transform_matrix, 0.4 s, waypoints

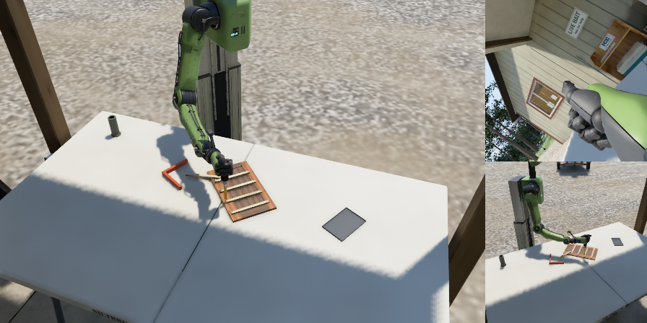R 641 -328 222, 79 59 13, 58 -81 10, 0, tips 54 100 78, 23 35 62, 5 31 58, -12 29 56. Base. Camera 1587 -925 1197, -64 41 -65, 55 84 -1
matrix: -0.166 0.585 0.794 0.641 -0.003 -0.805 0.593 -0.328 0.986 0.096 0.135 0.222; gripper: 0.000; thumb: 0.054 0.100 0.078; index: 0.023 0.035 0.062; middle: 0.005 0.031 0.058; ring: -0.012 0.029 0.056
base: 0.000 0.000 0.000

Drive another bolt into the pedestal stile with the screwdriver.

matrix: -0.167 0.584 0.794 0.642 0.005 -0.805 0.593 -0.326 0.986 0.103 0.131 0.221; thumb: 0.055 0.100 0.077; index: 0.022 0.039 0.060; middle: 0.005 0.036 0.056; ring: -0.011 0.032 0.051
base: 0.000 0.000 0.001
